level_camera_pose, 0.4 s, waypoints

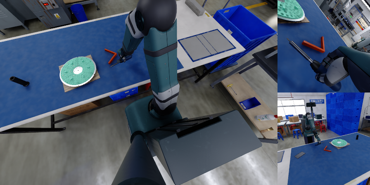R -131 634 548, 4 100 5, -56 -2 83, 24, tips 16 29 123, 20 68 124, 4 68 124. Base. Camera 710, 0 93 36, 100 0 0
R467659387504600505444498583024t500500500i500500500m500500500 B500500500

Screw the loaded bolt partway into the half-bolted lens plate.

R444645383504595530417486554010t502525491i500484495m501492497
